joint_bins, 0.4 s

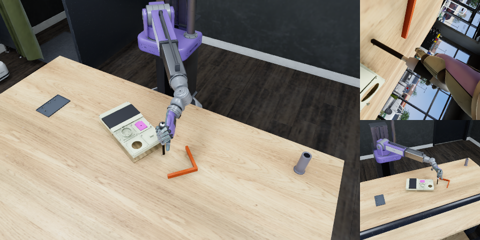R joints -40 87 225 -70 -41 -7, 801 430 137, 75 -59 -29, 60 80 -8, 0, tips 65 95 79, 21 43 86, 5 35 82, -11 34 78, -28 40 74. Torso joints 520. Base. Camera 1425 892 1021, -62 -33 -71, -48 88 1

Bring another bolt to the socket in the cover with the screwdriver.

135 128 123 156 173 92 0 128 128 128 128 128 128 128 128 128 128 128 128 128 128 128 128 128 128 128
